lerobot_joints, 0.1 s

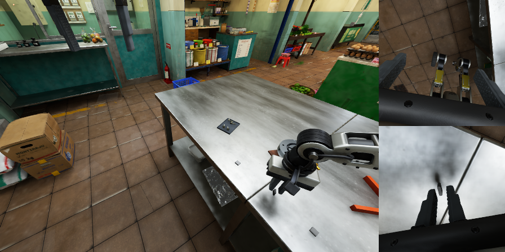R joints 99 69 -124 123 -101 67 -99, 338 -288 36, -1 0 -100, 44 90 0, 17. L joints 125 31 -91 71 -65 116 -134, 459 188 429, 0 0 -100, -1 -100 0, 110. Torso joints 360. Base. Head 0 40. Camera 125 0 482, 77 0 -64, 0 -100 0
{"right_j1.pos": 98.7, "right_j2.pos": 68.7, "right_j3.pos": -123.7, "right_j4.pos": 122.7, "right_j5.pos": -101.3, "right_j6.pos": 67.0, "right_j7.pos": -98.5, "right_grip.pos": 15, "left_j1.pos": 125.2, "left_j2.pos": 31.1, "left_j3.pos": -90.7, "left_j4.pos": 71.2, "left_j5.pos": -65.3, "left_j6.pos": 115.5, "left_j7.pos": -134.5, "left_grip.pos": 100, "t1.pos": 359.7, "forward.pos": 0.0, "left.pos": 0.0, "turn_left.pos": 0.0, "pan.pos": 0.1, "tilt.pos": 40.0}

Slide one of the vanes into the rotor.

{"right_j1.pos": 98.5, "right_j2.pos": 69.4, "right_j3.pos": -123.9, "right_j4.pos": 122.8, "right_j5.pos": -101.9, "right_j6.pos": 66.7, "right_j7.pos": -98.9, "right_grip.pos": 15, "left_j1.pos": 125.2, "left_j2.pos": 31.1, "left_j3.pos": -90.7, "left_j4.pos": 71.2, "left_j5.pos": -65.3, "left_j6.pos": 115.5, "left_j7.pos": -134.5, "left_grip.pos": 100, "t1.pos": 359.7, "forward.pos": 0.0, "left.pos": 0.1, "turn_left.pos": 0.0, "pan.pos": 0.1, "tilt.pos": 40.0}
